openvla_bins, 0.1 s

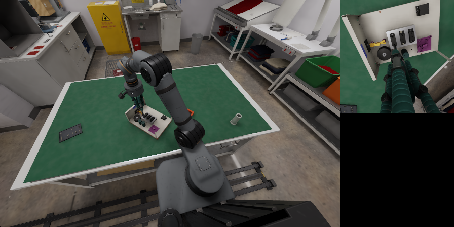R -204 -48 784, 2 61 79, 100 3 -4, 30. Base. Camera 770, 0 -60 -80

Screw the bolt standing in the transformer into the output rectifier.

128 128 128 128 128 128 2 128 128 128
